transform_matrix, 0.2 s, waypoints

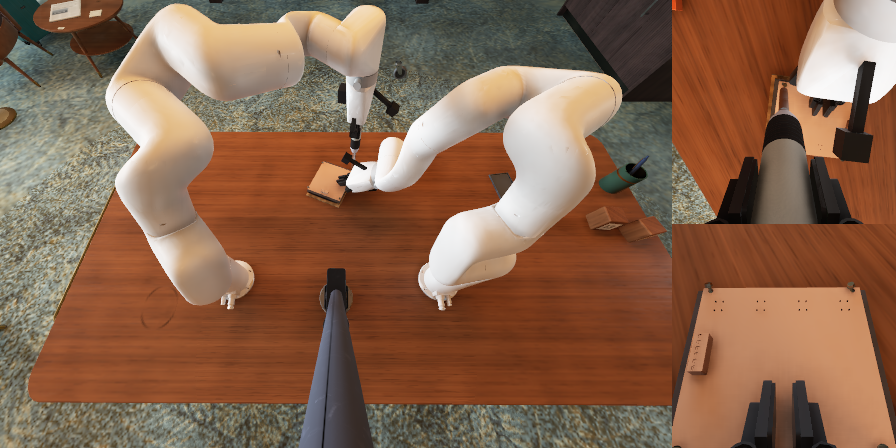R 413 -27 57, 31 71 -64, 92 -40 0, 10. L 466 -59 257, 0 0 -100, -96 26 0, 31. Camera -100 0 786, 42 0 -91, 0 -100 0
right matrix: 0.254 0.917 0.308 0.413 0.585 -0.399 0.706 -0.027 0.770 0.001 -0.638 0.057; gripper: 0.010
left matrix: -0.264 -0.965 -0.004 0.466 -0.965 0.264 0.002 -0.059 -0.001 0.005 -1.000 0.257; gripper: 0.031

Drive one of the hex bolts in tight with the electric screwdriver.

right matrix: 0.259 0.917 0.304 0.411 0.589 -0.399 0.703 -0.028 0.766 -0.003 -0.643 0.053
left matrix: -0.264 -0.965 -0.004 0.466 -0.965 0.264 0.002 -0.059 -0.001 0.004 -1.000 0.258; gripper: 0.000
